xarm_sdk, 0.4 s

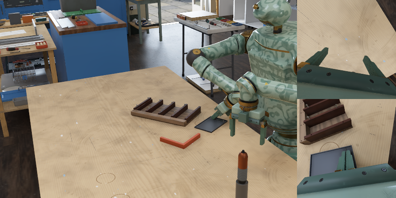R 372 -114 779, 33 -58 -74, -87 -50 0, 2. L 471 329 902, 0 0 -100, -50 86 0, 110. Base. Camera 1199 1435 1598, -28 -88 -38, -94 32 -6
right.set_servo_cartesian([372.3, -114.5, 779.3, 180.0, -42.1, -60.1])
right.set_gripper_position(14)
left.set_servo_cartesian([471.2, 329.5, 901.9, 179.8, 0.0, -149.7])
left.set_gripper_position(848)
base.move(0.0, 0.0, 0.0)

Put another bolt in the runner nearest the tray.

right.set_servo_cartesian([381.3, -115.3, 822.8, 189.2, -32.7, -68.5])
right.set_gripper_position(0)
left.set_servo_cartesian([471.2, 329.5, 902.0, 179.9, 0.0, -149.7])
left.set_gripper_position(850)
base.move(0.0, -0.2, 0.0)
